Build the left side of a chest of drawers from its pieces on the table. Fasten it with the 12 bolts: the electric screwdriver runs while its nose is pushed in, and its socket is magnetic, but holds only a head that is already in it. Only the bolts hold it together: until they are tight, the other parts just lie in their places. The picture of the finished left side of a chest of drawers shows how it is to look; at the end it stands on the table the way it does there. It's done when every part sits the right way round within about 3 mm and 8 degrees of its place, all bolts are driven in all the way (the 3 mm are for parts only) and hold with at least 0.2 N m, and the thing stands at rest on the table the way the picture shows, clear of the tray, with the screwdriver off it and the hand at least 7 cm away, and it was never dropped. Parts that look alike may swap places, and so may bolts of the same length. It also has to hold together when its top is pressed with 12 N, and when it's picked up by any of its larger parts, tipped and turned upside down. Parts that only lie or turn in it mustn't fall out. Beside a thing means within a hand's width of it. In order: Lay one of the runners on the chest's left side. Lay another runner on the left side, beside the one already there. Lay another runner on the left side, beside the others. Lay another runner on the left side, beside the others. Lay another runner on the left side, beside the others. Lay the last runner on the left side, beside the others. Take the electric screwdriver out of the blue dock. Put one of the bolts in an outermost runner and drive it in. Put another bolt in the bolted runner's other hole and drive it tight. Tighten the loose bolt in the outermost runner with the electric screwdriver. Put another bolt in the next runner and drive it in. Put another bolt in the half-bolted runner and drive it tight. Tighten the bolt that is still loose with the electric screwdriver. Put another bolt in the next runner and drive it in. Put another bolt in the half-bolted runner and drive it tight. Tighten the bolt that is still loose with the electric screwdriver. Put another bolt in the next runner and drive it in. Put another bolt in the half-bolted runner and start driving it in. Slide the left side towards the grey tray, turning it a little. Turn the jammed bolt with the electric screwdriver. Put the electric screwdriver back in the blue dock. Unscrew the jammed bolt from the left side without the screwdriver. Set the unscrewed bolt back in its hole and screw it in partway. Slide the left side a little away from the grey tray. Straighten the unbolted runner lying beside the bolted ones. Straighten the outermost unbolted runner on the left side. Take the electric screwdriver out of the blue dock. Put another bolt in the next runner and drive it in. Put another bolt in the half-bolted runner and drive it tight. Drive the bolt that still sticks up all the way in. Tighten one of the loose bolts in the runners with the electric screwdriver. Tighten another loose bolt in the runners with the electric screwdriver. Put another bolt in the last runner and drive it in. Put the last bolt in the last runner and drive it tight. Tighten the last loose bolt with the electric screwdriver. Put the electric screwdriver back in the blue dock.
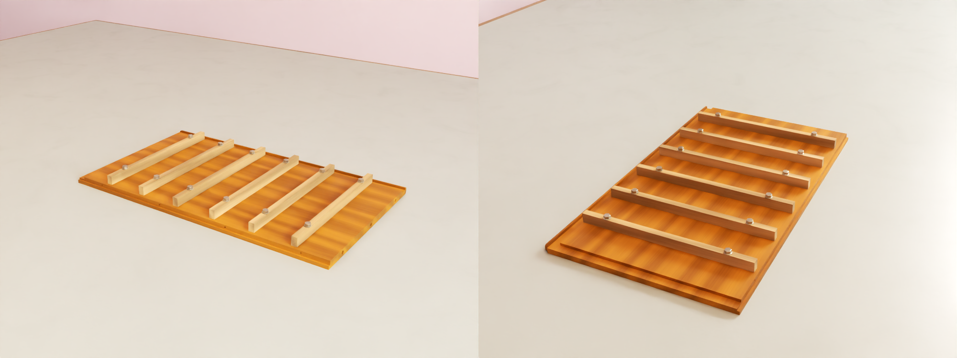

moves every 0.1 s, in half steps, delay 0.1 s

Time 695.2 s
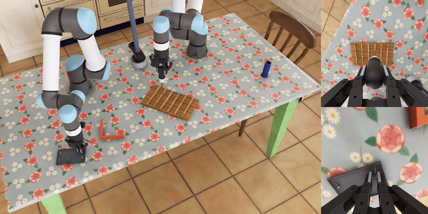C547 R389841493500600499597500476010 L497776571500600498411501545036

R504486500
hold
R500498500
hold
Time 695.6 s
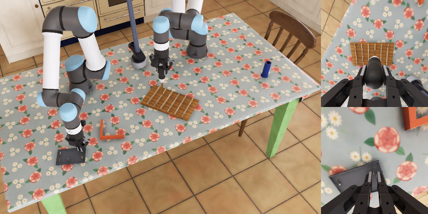C547 R390838493500600499597500476010 L497776571500600498411501545036

hold
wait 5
R500490500
R500476500
hold
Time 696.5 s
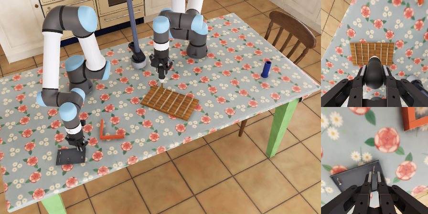C547 R390837493500600499597500476010 L497776571500600498411501545036

R500498500
R500514500
R501518498
R500516500
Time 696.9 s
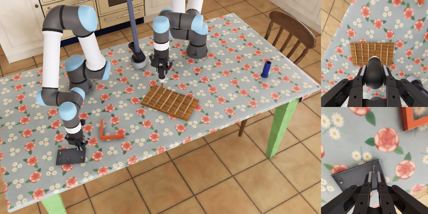C547 R390837492500600499597500476010 L497776571500600498411501545036

hold
hold
hold
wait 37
R498502499500502500500
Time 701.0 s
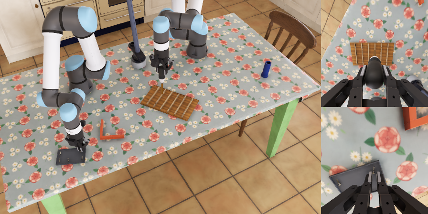C547 R390839492500600499597500476010 L497776571500600498411501545036

R497504497500506500500
R497508497500510500500
R495508496500510500500
R497510497500508500500
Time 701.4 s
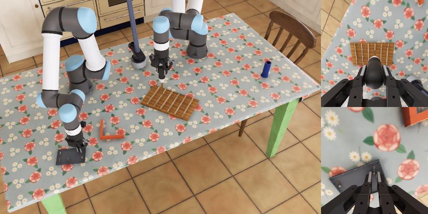C547 R389840492500600499596500471010 L497776571500600498411501545036

R498510499
R500512500
R500512500
R500510500
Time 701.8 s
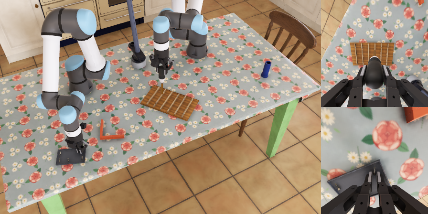C547 R389842491500600500595500469010 L497776571500600498411501545036

hold
R500502500
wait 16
R500502500500500500495
R500502500500500500495
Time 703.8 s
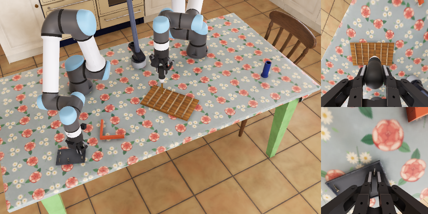C547 R389843491500600499595500469010 L497776571500600498411501545036

hold
R500500500
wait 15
R500502500500500500503
hold
hold
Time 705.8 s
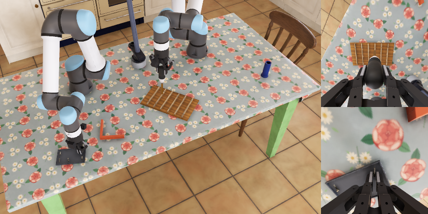C547 R389843491500600499595500469009 L497776571500600498411501545036

hold
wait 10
R500496500
R499490502
R500486500
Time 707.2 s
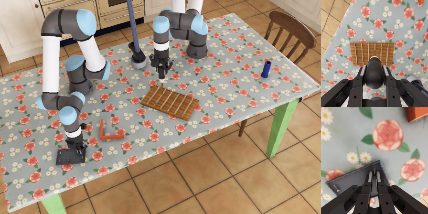C547 R389842492500600500595500469008 L497776571500600498411501545036

R500486500
R500486500
R499486502
R500490500
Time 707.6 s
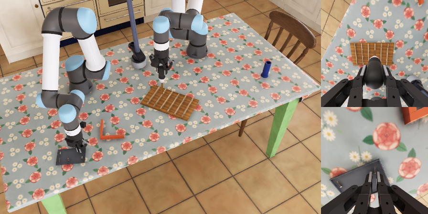C547 R389839492500600499595500469008 L497776571500600498411501545036

hold
hold
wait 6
R500488500
R499474497
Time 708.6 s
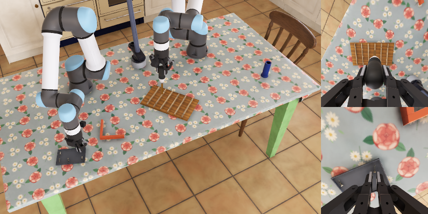C547 R389838492500600499595500469008 L497776571500600498411501545036

R490464483505490498500
R481464463515476496500
R473470447524462495500
R468480438529456498500
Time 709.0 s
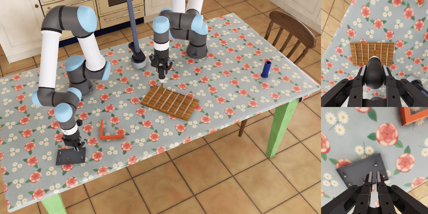C547 R387832488501600504597500477008 L497776571500600498411501545036

R468492438527460499500
R472500444520470500500
R479508458511482500500
R489516475504492500500
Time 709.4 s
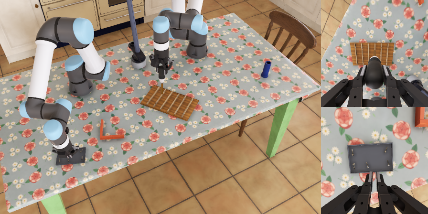C547 R380829475498597523600501506008 L497776571500600498411501545036

R495514491
R499506497
hold
hold
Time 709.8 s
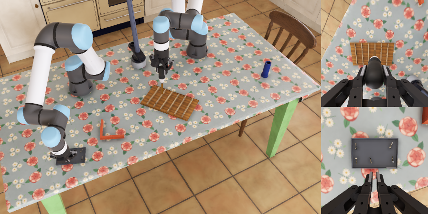C547 R379831472497597525600500509008 L497776571500600498411501545036

hold
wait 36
R495502502498500499500
R482504505494500499500
R469506510485500500500
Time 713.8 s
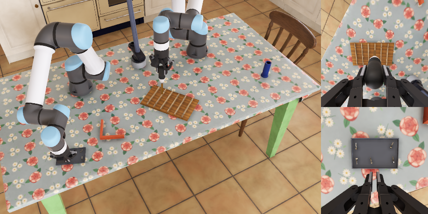C547 R378832472498597523600500509008 L497776571500600498411501545036

R458510516475500498500
R449514517469498497500
R451518518473498497500
R459520515481500498500
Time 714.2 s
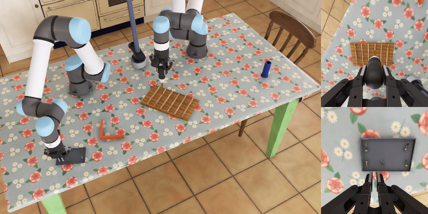C547 R368834475499600505599500510008 L497776571500600498411501545036

R476522509489500500500
R491516505
R497510503
R498502499
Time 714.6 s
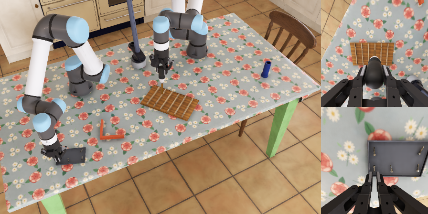C547 R364838477500600499599500510008 L497776571500600498411501545036

R500500500
hold
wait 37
R502504501500498504500
R502508501498494510500
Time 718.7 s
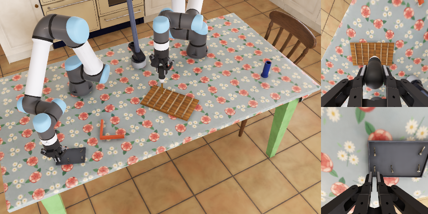C547 R364839477500600499599501510008 L497776571500600498411501545036

R504510500497494512500
R504510500500494511500
R502510501
R500510500
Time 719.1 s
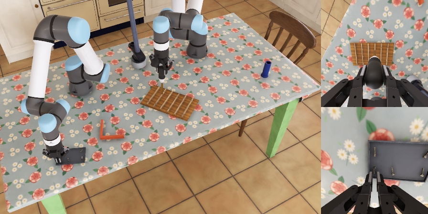C547 R364840477492600498599508514008 L497776571500600498411501545036

R502510501499500502500
R502510501
R502506501500500500500
R502504501501500498500
